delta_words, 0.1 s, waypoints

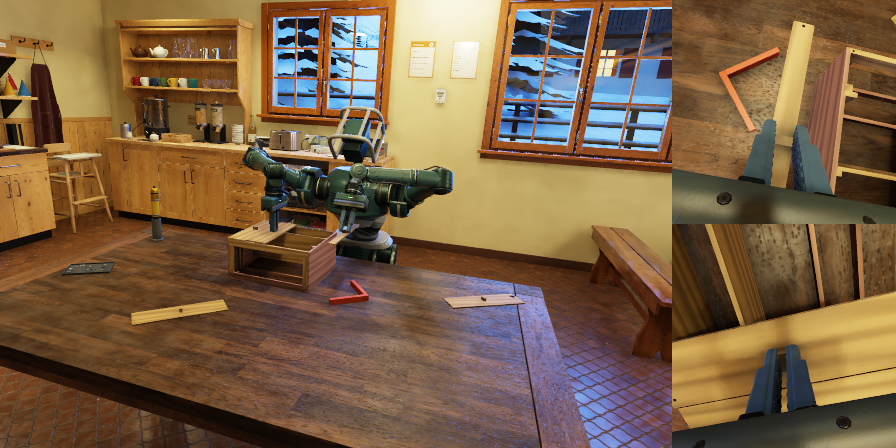R -205 444 1503, 0 100 0, -34 0 -94, 7. L 50 410 1421, -19 84 -51, -94 0 35, 17. Base. Camera 1369, 1 27 96, 100 -5 0

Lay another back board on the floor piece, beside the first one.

R left 1 down 5 away 1 close 7 L right 0 ccw 1 close 17
